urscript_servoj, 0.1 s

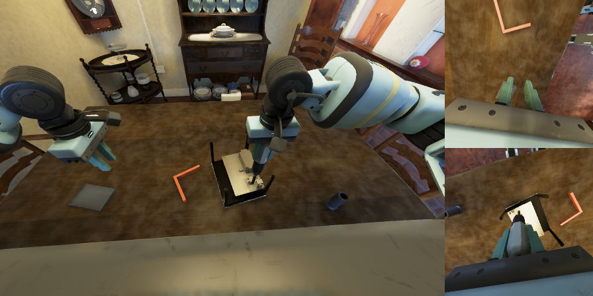R joints 106 37 -80 118 -86 98 -99, 392 -135 297, -1 0 -100, 0 100 0, 33. L joints 105 64 -81 121 94 -97 147, 399 301 291, 0 0 -100, -100 0 0, 24. Torso joints 477. Base. Camera 141 -5 633, 64 -4 -77, -6 -100 0
servoj([1.8492, 0.6541, -1.4003, 2.0682, -1.4953, 1.7147, -1.7247]) # right
rq_move(180) # right
servoj([1.8400, 1.1238, -1.4059, 2.1147, 1.6347, -1.6974, 2.5679]) # left
rq_move(199) # left
set_torso([0.477])
set_base([0.000, 0.000, 0.0000])

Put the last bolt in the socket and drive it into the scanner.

servoj([1.8399, 0.6539, -1.4052, 2.0719, -1.5064, 1.7086, -1.7223]) # right
rq_move(203) # right
set_base([0.000, 0.000, 0.0001])
